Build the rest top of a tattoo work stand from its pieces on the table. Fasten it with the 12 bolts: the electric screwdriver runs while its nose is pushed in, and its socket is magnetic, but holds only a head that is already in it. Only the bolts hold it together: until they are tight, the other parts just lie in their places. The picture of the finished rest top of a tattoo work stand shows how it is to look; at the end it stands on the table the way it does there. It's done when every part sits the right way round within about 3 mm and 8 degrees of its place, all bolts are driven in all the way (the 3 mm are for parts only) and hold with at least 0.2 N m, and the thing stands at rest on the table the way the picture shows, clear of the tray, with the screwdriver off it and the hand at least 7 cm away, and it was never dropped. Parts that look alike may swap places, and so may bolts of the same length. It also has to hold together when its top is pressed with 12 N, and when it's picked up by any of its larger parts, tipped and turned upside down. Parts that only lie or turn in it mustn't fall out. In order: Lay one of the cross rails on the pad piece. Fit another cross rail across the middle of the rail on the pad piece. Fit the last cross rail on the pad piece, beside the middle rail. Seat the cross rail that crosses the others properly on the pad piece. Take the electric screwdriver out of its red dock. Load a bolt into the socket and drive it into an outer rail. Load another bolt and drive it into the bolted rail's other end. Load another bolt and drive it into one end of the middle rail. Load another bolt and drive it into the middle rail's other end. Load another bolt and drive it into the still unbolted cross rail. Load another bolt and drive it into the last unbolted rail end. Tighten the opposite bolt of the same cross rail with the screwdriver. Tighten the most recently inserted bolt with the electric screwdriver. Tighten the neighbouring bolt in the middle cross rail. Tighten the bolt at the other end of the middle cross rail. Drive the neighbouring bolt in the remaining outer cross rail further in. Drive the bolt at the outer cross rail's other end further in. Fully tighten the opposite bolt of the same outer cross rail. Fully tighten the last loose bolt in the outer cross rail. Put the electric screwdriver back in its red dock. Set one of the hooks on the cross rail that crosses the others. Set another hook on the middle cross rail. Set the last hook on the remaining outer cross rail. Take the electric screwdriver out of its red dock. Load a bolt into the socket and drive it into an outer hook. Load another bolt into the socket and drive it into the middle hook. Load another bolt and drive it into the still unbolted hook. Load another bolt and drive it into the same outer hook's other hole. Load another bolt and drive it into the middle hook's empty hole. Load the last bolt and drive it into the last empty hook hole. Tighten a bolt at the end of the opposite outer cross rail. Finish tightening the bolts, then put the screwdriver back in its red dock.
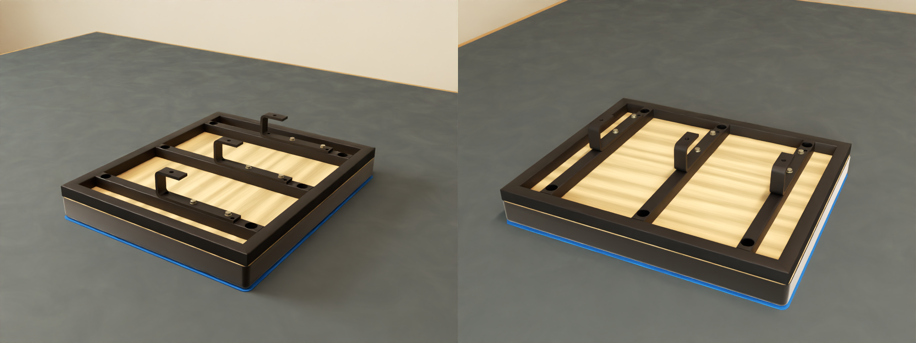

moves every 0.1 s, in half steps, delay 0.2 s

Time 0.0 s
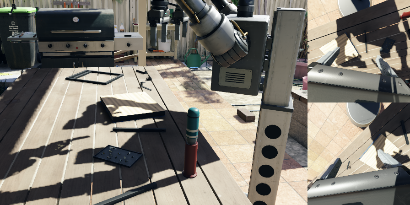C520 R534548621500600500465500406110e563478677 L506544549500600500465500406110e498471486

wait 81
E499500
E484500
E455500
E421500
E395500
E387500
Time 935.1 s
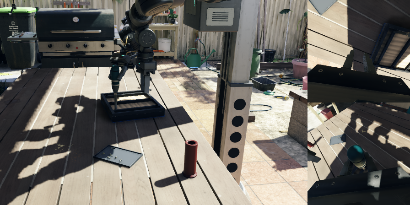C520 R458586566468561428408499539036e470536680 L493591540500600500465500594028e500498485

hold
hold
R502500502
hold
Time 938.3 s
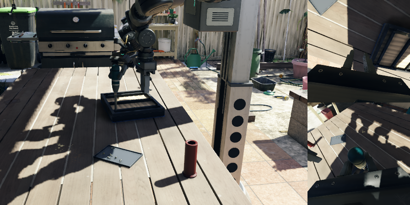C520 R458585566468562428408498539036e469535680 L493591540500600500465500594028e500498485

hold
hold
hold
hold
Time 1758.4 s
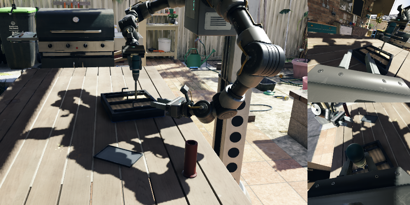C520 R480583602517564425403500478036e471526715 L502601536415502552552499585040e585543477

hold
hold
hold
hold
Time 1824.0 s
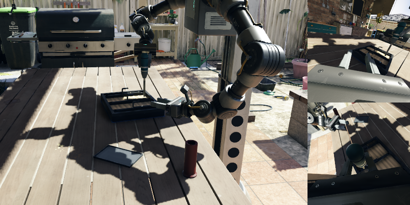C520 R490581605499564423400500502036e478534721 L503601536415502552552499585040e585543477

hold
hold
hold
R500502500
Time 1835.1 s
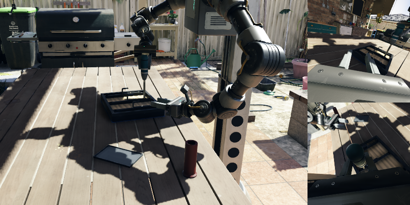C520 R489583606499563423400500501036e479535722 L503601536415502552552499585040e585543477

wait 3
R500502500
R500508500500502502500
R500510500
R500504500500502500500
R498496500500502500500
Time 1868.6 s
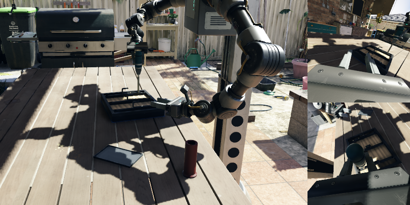C520 R481583631511563423401500485036e487524743 L503601536415502552552499585040e585543477

hold
R500500500
hold
hold
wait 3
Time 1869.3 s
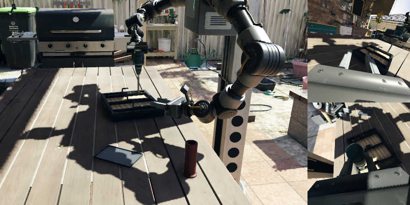C520 R481583631511564424401500485036e487524743 L503601536415502552552499585040e585543477

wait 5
R502504502
R500510502
R500508500500502500500
R500500500
R500498500500500500500
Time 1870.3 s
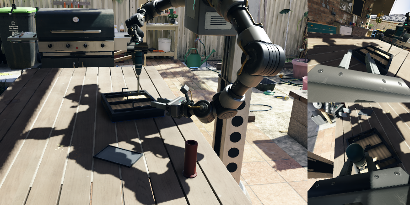C520 R481584631511563423401500485036e488525743 L503601536415502552552499585040e585543477

hold
hold
hold
hold
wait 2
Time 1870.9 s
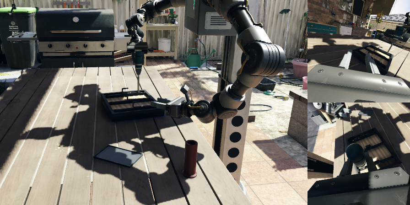C520 R481583631511563423401500485036e488525743 L503601536415502552552499585040e585543477

R498500500
R498498498
R498498498
hold
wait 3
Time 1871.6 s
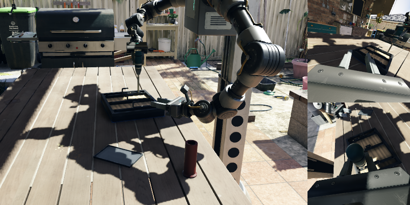C520 R481583631512563424401500485036e487524743 L503601536415502552552499585040e585543477

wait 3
R500498500
R500500500
R500506500
R498510500500502500500
R498504500
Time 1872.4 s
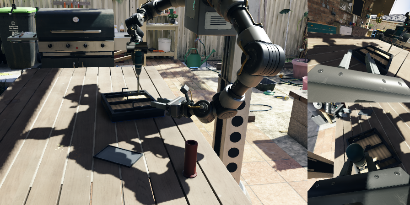C520 R481583631512563424401500485036e487524743 L503601536415502552552499585040e585543477

R500496500500504500500
R498500500500500500500
hold
hold
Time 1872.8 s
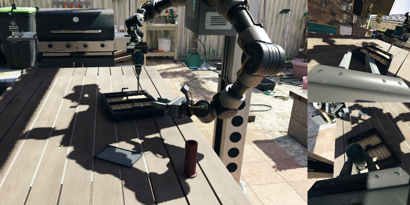C520 R481583631511563423401500486036e487525743 L503601536415502552552499585040e585543477

hold
hold
hold
R500502500
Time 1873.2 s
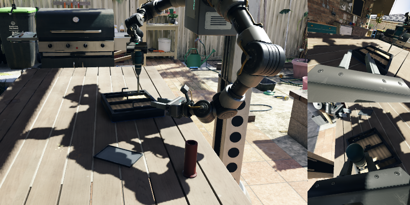C520 R481583631512563424401501485036e487525743 L503601536415502552552499585040e585543477

R502500498
hold
R502500498
hold
hold
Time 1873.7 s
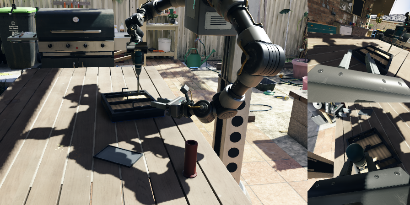C520 R481583631512564424401500485036e487525743 L503601536415502552552499585040e585543477

hold
hold
hold
hold
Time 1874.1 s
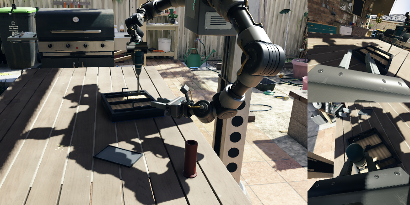C520 R481583631512564424401500485036e487525743 L503601536415502552552499585040e585543477

hold
hold
R500494500
R502484500
R502478498
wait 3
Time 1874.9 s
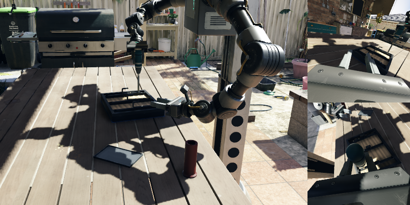C520 R481581630512564424401500485036e487523743 L502601536415502552552499585040e585543477

hold
hold
hold
hold
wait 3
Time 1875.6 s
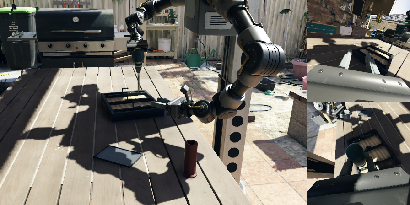C520 R481580630512563424401500485036e487523743 L503601536415502552552499585040e585543477

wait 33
R498496500
R496494500
R490492497
R479492494498500502500
R467494489
R458496486
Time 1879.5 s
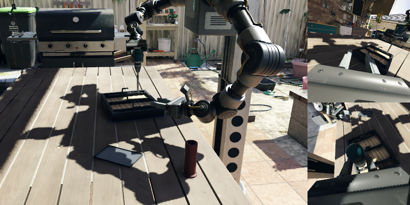C520 R479579630512563423401500485036e486523742 L503601536415502552552499585040e585543477

R458498486
R467498489
R479498496
hold
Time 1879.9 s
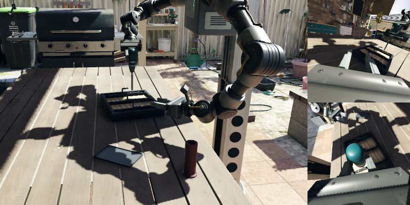C520 R471579627511563423401500485036e483522739 L502601536415502552552499585040e585543477

R498498500
hold
hold
hold
hold
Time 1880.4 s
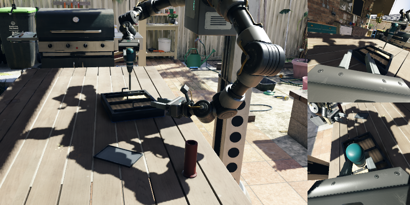C520 R470579627511563423401499485036e482522738 L503601536415502552552499585040e585543477

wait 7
R502502500
R502510500502500500500
R504516500
R502518500
R500514502
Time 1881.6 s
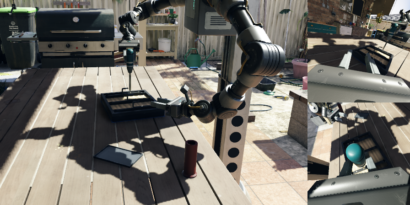C520 R470581627511564424401500485036e482523737 L503601536415502552552499585040e585543477

hold
hold
hold
hold
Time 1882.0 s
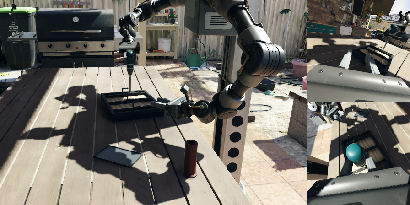C520 R470582627511563423401499485036e483524737 L503601536415502552552499585040e585543477

hold
hold
hold
hold
hold
hold
R500502502
R500500502
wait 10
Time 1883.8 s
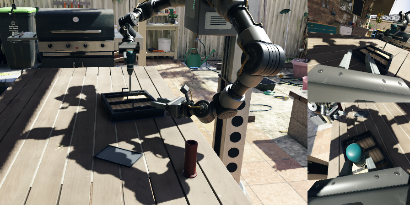C520 R470582627511564424401499485036e483524738 L503601536415502552552499585040e585543477

R500500500
hold
hold
hold
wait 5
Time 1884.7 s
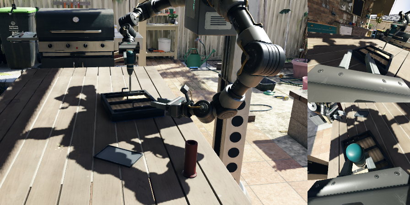C520 R470582627511564424401500485036e483524738 L503601536415502552552499585040e585543477

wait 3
R500506500
R500508500
R500502500500502500500
R500496500
R500496500500504500500
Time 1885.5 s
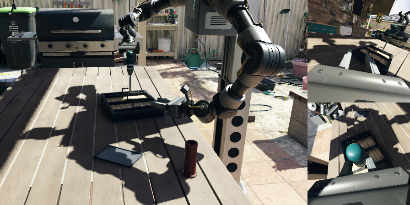C520 R470583627511564424401500485036e483524737 L503601536415502552552499585040e585543477

hold
hold
hold
hold
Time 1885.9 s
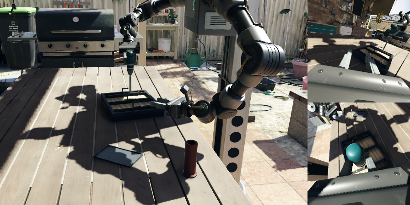C520 R470582627510564424401500487036e483524738 L503601536415502552552499585040e585543477

hold
hold
R500498500500498500500
R500498500500496500500
R500498500500496500500
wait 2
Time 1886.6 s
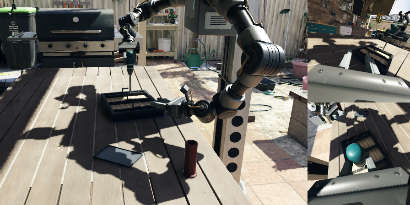C520 R470582627512564424401500485036e482524737 L503601536415502552552499585040e585543477

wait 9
R502500502
hold
hold
hold
hold
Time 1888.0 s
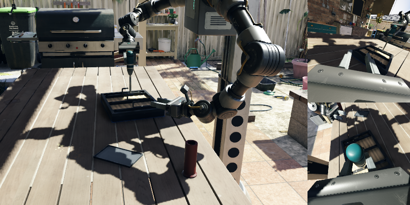C520 R471582627511564424401500485036e483524737 L503601536415502552552499585040e585543477

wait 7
R500500500
R500506500
R500512500
R500506500500502500500
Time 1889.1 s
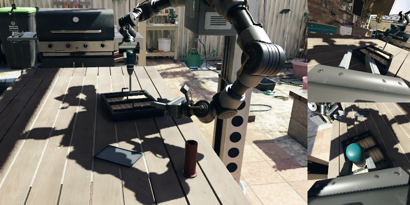C520 R470582627512564424401500485036e482524737 L503601536415502552552499585040e585543477

R500498500
R500496502500502500500
R500496500500502500500
hold
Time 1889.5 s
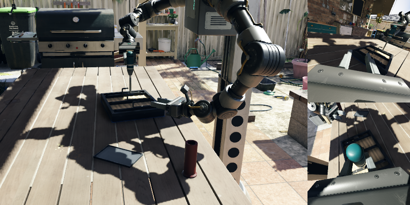C520 R470583627511564424401500486036e483524737 L503601536415502552552499585040e585543477

hold
hold
hold
hold
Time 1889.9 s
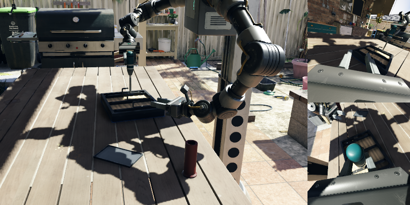C520 R470583627510564424401500487036e483524738 L503601536415502552552499585040e585543477

hold
R500496502500498500500
R500496502500496500500
hold
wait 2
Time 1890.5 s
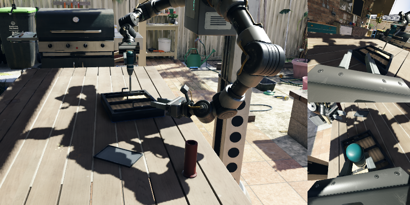C520 R470583627512564424401500485036e482524737 L503601536415502552552499585040e585543477

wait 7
R500498502
R500500502
hold
hold
hold
R500500500
